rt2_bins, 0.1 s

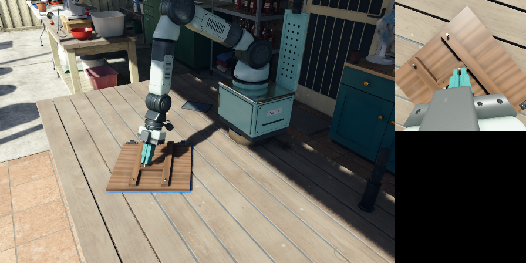R 507 18 47, 36 19 -91, 50 -87 1, 6. Camera 830 963 729, -43 -75 -49, -87 50 0

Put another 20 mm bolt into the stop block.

0 128 128 128 128 128 128 198
